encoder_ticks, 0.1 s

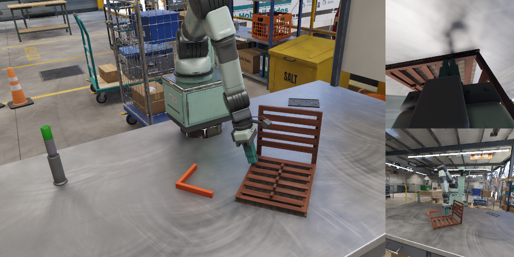R joints 19 53 17 132 10 -15 122, 375 -9 40, 21 16 -96, -62 79 0, 6. Camera 1164 -625 656, -80 40 -44, 47 88 -6
2264,2653,2247,3548,2164,1880,3438,6

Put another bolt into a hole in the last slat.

2269,2657,2250,3548,2161,1878,3437,4
